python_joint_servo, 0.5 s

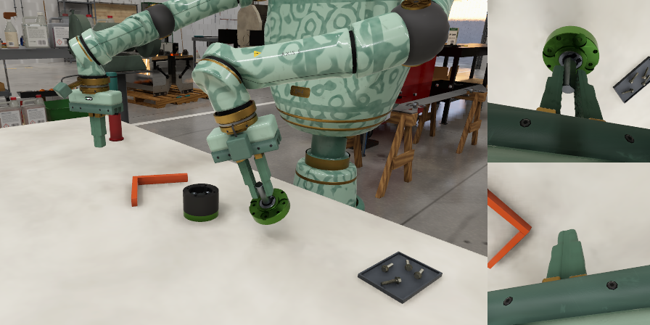R joints 67 35 -76 68 98 -94 29, 546 -274 102, 0 0 -100, 52 -86 0, 0. L joints 68 23 -84 74 114 -121 -53, 458 174 103, -27 20 -94, -51 80 32, 15. Torso joints 380. Base. Camera 915 600 367, -66 -68 -33, -72 69 3
right.servo_j([1.162, 0.620, -1.326, 1.194, 1.712, -1.647, 0.509])
right.gripper.move(0.000)
left.servo_j([1.189, 0.396, -1.466, 1.285, 1.987, -2.106, -0.934])
left.gripper.move(0.015)
torso.move(0.380)
base.move(0.000, 0.000, 0.000)

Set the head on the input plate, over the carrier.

right.servo_j([1.161, 0.621, -1.325, 1.197, 1.712, -1.645, 0.510])
left.servo_j([1.271, 0.292, -1.553, 1.628, 1.732, -2.039, -0.454])
left.gripper.move(0.000)
